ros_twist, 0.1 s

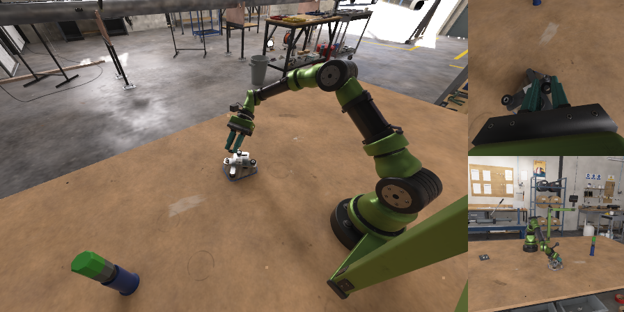R 467 154 82, -29 71 -64, 92 38 0, 23. Camera 46 452 550, 57 -42 -70, -59 -80 0

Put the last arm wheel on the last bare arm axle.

twist: {linear: {x: -0.012, y: 0.034, z: -0.010}, angular: {x: 0.00, y: 0.00, z: 0.00}}
gripper: {position: 0.017}
